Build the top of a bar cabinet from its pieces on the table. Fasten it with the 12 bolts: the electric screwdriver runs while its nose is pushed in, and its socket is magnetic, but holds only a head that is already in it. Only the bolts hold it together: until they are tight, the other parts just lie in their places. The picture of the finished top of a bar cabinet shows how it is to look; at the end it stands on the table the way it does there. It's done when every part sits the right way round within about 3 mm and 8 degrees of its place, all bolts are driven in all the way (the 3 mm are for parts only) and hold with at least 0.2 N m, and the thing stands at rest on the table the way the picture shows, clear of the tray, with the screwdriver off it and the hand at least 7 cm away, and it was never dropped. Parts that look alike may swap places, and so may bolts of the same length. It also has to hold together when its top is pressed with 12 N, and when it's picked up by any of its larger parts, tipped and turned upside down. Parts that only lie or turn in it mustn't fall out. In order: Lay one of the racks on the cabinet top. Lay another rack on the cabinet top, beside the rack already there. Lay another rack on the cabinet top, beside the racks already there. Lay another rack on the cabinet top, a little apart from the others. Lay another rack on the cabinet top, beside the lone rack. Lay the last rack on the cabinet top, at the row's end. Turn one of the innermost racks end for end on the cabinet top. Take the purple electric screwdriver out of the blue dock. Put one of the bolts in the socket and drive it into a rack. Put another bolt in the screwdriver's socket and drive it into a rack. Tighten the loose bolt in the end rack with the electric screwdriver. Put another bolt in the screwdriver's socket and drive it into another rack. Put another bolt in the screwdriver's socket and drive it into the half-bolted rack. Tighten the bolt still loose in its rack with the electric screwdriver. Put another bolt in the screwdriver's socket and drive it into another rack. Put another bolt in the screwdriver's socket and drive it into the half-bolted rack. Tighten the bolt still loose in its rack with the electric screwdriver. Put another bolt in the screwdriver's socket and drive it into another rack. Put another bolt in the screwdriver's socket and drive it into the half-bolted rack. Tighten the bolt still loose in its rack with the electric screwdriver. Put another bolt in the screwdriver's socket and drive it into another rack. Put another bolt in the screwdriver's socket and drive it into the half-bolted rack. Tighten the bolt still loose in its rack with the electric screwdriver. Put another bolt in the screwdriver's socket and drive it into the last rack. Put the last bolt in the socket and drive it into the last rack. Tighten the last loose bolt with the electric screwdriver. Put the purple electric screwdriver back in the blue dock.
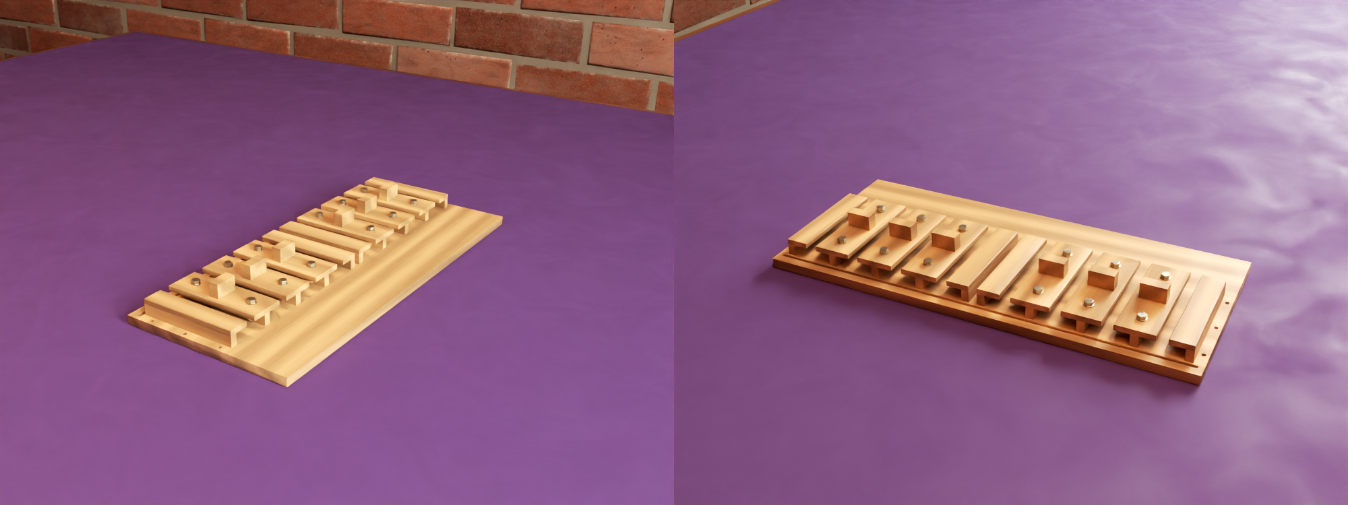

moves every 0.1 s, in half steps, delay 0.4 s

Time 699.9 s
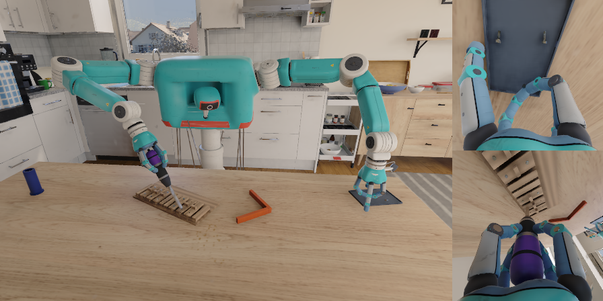C524 R440595435546584470584448483028t500479623i520500622m500521622r480500622e357521481 L624629436500600500587500451000t500505610i584500618m500495611r417500618e616525488

R497488503i474497485m496469480r530497480 L450488508499558512500
Ri474497485m496469480r530497480 L447490511498562514500
R499494502i474497485m496469480r530497480 L447490511496560513500e499492502
Ri474497485m496469480r530497480 L447490511494560515500
Ri474497485m496469480r530497480 L447490511492560514500
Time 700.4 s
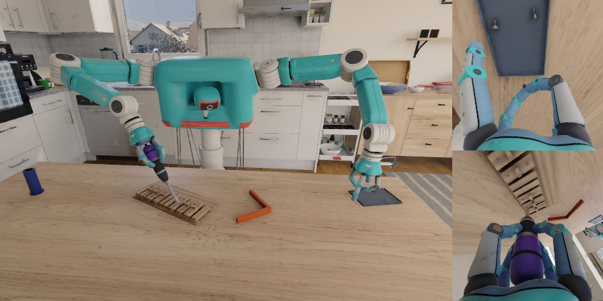C524 R438591436546584470584448483028t500479623i520500622m500521622r480500622e354519483 L617623437494600500569505428000t500506610i584500618m500495611r416500618e617521491

Ri474497485m496469480r530497480 L447490511492562514500
Ri474497485m496469480r530497480 L447490511489560516500
Ri474497485m496469480r530497480 L445490511489560516500
Ri474497485m496469480r530497480 L447490509487558515500
Ri474497485m496469480r530497480 L447490509485558516500
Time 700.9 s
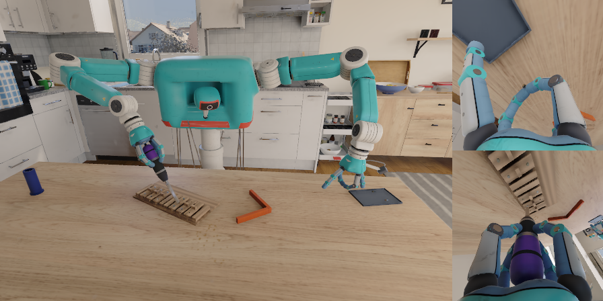C524 R438591436546584470584448483028t500479623i520500622m500521622r480500622e354518483 L602621440482598502519506402000t500506610i584500618m500495611r416500618e618520492

Ri474497485m496469480r530497480 L447490511483558516500
Ri474497485m496469480r530497480 L447490511483560516500
Ri474497485m496469480r530497480 L447490511481558515500
Ri474497485m496469480r530497480 L447490511478558517500
Ri474497485m496469480r530497480 L447490511478558517500e498500493
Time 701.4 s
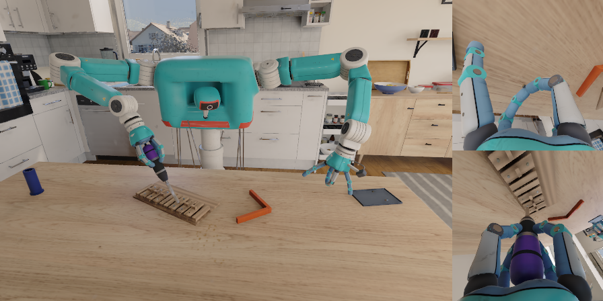C524 R438591436546584470584448483028t500479623i520500622m500521622r480500622e354518483 L587619442470595504464492407000t500506610i584500618m500495611r416500618e618520493

Ri474497485m496469480r530497480 L447490511477556516500
Ri474497485m496469480r530497480 L445490511476556518500
Ri474497485m496469480r530497480 L447490511474556517500
Ri474497485m496469480r530497480 L447490511472554517500
Ri474497485m496469480r530497480 L445488511472552517500
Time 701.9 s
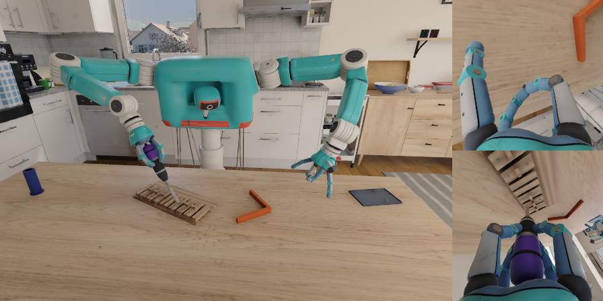C524 R438591436546584470584448483028t500479623i520500622m500521622r480500622e354518483 L572617445459591506424470442000t500506610i584500618m500495611r416500618e618521492

Ri474497485m496469480r530497480 L447488511470552516500
Ri474497485m496469480r530497480 L449490510470552518500
Ri474497485m496469480r530497480 L447490511468552518500
Ri474497485m496469480r530497480 L447490511466550517500
Ri474497485m496469480r530497480 L447490511465550519500e493512488
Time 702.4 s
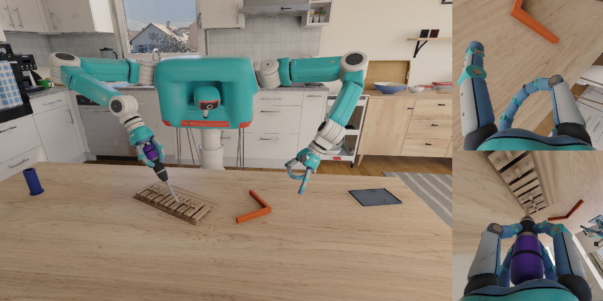C524 R438591436546584470584448483028t500479623i520500622m500521622r480500622e354518483 L557615448449586507414449494000t500506610i584500618m500495611r416500618e617523490

Ri474497485m496469480r530497480 L447490511465548519500
Ri474497485m496469480r530497480 L445490511463548518500
Ri474497485m496469480r530497480 L447490509461546518500
Ri474497485m496469480r530497480 L447490509459546517500
Ri474497485m496469480r530497480 L449490510459544517500
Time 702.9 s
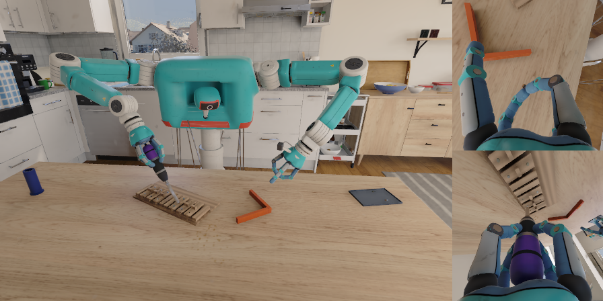C524 R438591436546584470584448483028t500479623i520500622m500521622r480500622e354518483 L543614450439579508434443549000t500506610i584500618m500495611r416500618e616527488

Ri474497485m496469480r530497480 L447490511459544519500
Ri474497485m496469480r530497480 L447492511457544519500
Ri474497485m496469480r530497480 L447492511457542519500m500503497
Ri474497485m496469480r530497480 L449490510459538519500
Ri474497485m496469480r530497480 L455492510464532516500
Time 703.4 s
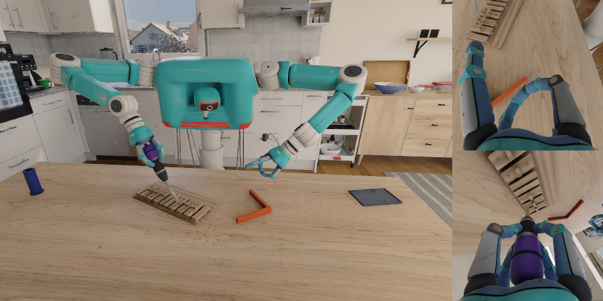C524 R438591436546584470584448483028t500479623i520500622m500521622r480500622e354519483 L528612452430571509472461588000t500506610i584500618m500495611r416500618e615534485

Ri474497485m496469480r530497480 L469494507474522511500
Ri474497485m496469480r530497480 L482494505483514508500
Ri474497485m496469480r530497480 L493494504
Ri474497485m496469480r530497480
Ri474497485m496469480r530497480 L500496500498500499500
